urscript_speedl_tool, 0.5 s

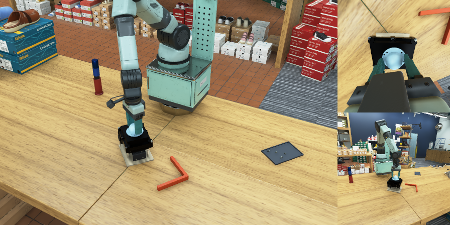R -140 830 1105, -1 100 1, 54 1 -84, 56. Camera 973, 0 57 82, 100 0 0

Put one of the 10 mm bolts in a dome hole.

speedl(in_tool([0.035, 0.032, -0.058, 0.00, -0.10, 0.24]), a=5)
rq_move(103)
